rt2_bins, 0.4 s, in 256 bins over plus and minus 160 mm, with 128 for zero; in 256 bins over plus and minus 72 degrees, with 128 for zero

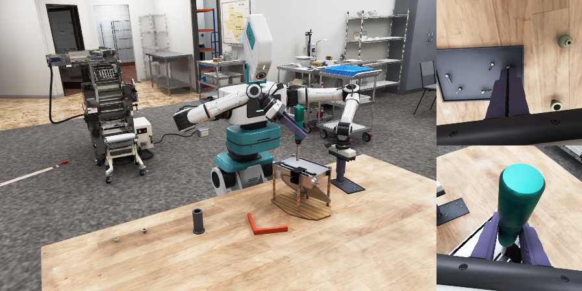R 531 -77 336, 54 54 -64, 71 -71 0, 30. L 436 246 15, -1 0 -100, -100 3 1, 2. Base. Camera 1533 -942 768, -85 41 -34, 45 89 -5

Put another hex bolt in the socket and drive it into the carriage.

0 181 138 128 128 128 128 255 128 128 128 128 128 128 254 128 128 128
